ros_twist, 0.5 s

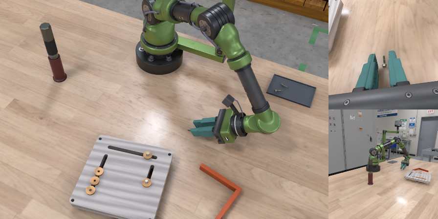R 248 253 25, 13 -87 -47, -99 -15 0, 22. Camera 917 466 957, -57 -28 -77, -44 90 1

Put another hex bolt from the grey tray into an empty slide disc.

twist: {linear: {x: 0.001, y: -0.001, z: -0.008}, angular: {x: 0.00, y: 0.00, z: -0.04}}
gripper: {position: 0.013}
